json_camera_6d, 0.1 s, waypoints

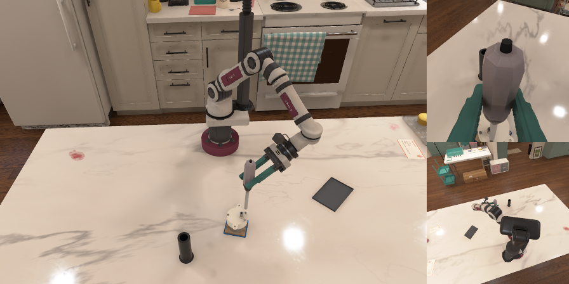R 101 119 994, -79 61 9, -37 -60 71, 32. Camera 964, -2 -77 -64
{"arm": {"position": [0.101, 0.119, 0.994], "rotation": [-0.486, -0.527, -0.697, -0.372, -0.596, 0.711], "gripper": 0.032}}

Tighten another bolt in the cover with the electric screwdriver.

{"arm": {"position": [0.103, 0.125, 0.999], "rotation": [-0.487, -0.527, -0.697, -0.373, -0.596, 0.711], "gripper": 0.000}}
